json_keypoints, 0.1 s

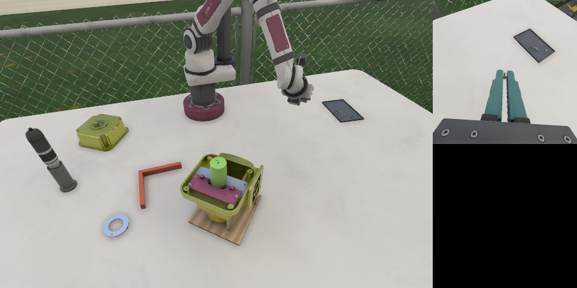R 230 302 132, -53 56 -64, 70 71 5, 6. Camera 866 -125 561, -74 15 -65, 22 97 -4
{"arm": {"points": [292.6, 235.2, 208.6, 220.4, 293.1, 131.2, 238.6, 311.6, 132.4]}}

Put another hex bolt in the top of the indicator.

{"arm": {"points": [310.7, 194.1, 235.9, 246.2, 247.5, 149.4, 260.3, 261.7, 149.9]}}
